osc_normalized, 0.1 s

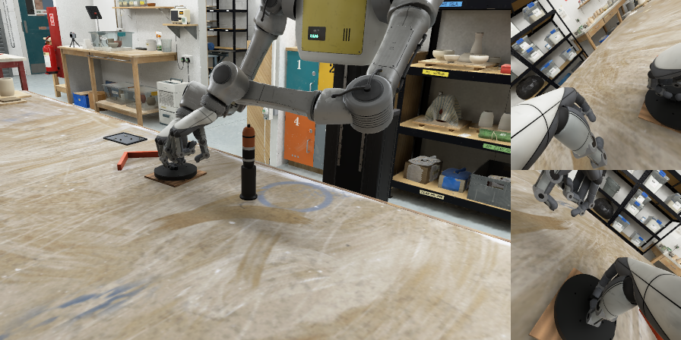R 544 -251 26, 6 0 -100, 100 5 6, 0, tips 18 40 122, 19 59 124, 7 49 68, -11 46 60. L 612 -89 101, 0 0 -100, -91 42 0, 19, tips 16 -26 122, 17 -75 123, 7 -47 80, -11 -43 72. Base. Camera 1236 718 457, -69 -63 -35, -68 73 1

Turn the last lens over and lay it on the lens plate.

[0.000, 0.000, 0.000, 0.000, 0.000, 0.000, 0.96, 0.000, -0.008, 0.000, 0.000, 0.014, 0.000, 0.000, 0.000, 0.000, 0.000, 0.000, 0.000, 0.000, 0.000, 0.000, 0.000, 0.000, 0.000, 0.65, 0.000, 0.000, 0.000, 0.000, 0.000, 0.000, 0.000, 0.000, 0.000, 0.000, 0.000, 0.000, 0.000, 0.000, 0.000]
